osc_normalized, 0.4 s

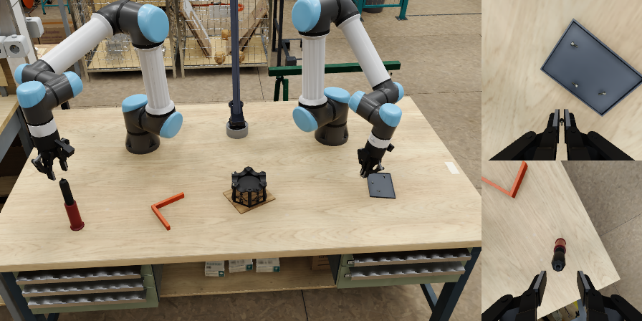R 554 -602 264, 0 1 -100, 86 -50 -1, 46. L 396 470 66, -9 -13 -99, 88 45 -14, 6. Camera 1720 -78 1168, -79 4 -61, 6 100 -1

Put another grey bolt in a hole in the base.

[-0.001, -0.001, 0.000, 0.000, 0.000, 0.000, -0.08, -0.035, -0.520, 0.125, -0.182, 0.330, 0.645, 0.87]
